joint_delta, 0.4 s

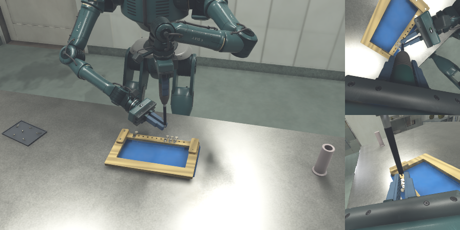R joints 43 17 -79 81 -87 7 -48, 469 146 81, 34 90 -26, 94 -35 1, 10. L joints 75 34 -64 98 79 -109 -7, 474 156 246, -1 0 -100, -91 -40 1, 35. Torso joints 408. Base. Camera 1361 393 832, -77 -18 -61, -23 97 0

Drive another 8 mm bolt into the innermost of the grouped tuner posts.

R507506489508483492526535 L515503488500512505503465 T499 B500500500
